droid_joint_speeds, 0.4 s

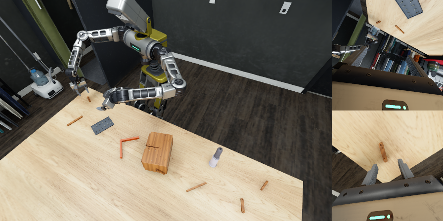R joints 92 40 -121 76 -80 62 -45, 516 -279 70, 0 0 -100, 98 -22 0, 56. L joints 86 63 -80 96 -50 55 141, 504 176 316, 24 -80 -55, 90 40 -20, 110. Torso joints 416. Base. Camera 679 898 1000, -42 -46 -78, -71 71 -3

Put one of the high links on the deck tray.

[-0.03, -0.01, 0.00, -0.02, -0.01, -0.02, 0.00, 0.49, 0.00, 0.00, 0.00, 0.00, 0.00, 0.00, 0.00, 0.00, 0.000, 0.000, 0.000, 0.000]
